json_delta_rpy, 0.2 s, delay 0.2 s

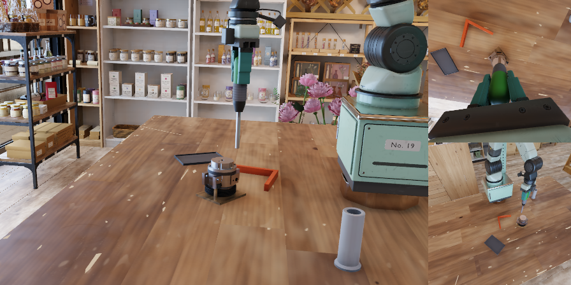R 370 78 301, 0 0 -100, -40 92 0, 33. Camera 312 1167 430, 10 -96 -26, -99 -11 3

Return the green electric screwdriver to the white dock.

{"arm": {"position": {"x": -21.6, "y": 42.1, "z": 2.1}, "grip": 0.25}}
